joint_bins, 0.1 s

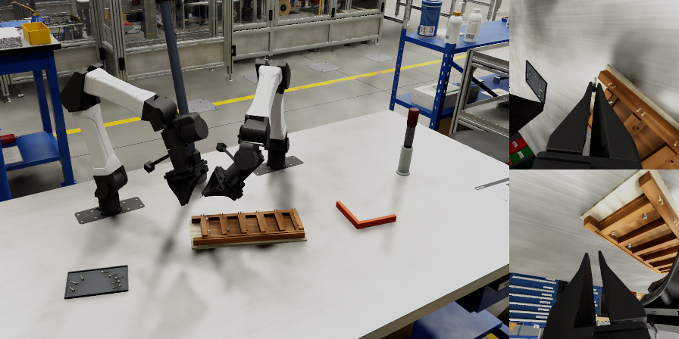R joints 37 -16 121 48 100 0, 295 -161 119, 46 13 -88, -52 84 -15, 11. L joints 45 18 104 32 52 42, 244 -69 93, -20 -68 -71, 12 70 -70, 6. Camera 1417 -640 873, -75 47 -48, 52 85 2

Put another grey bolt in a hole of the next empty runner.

111 134 127 127 123 120 39 133 134 113 143 152 118 8
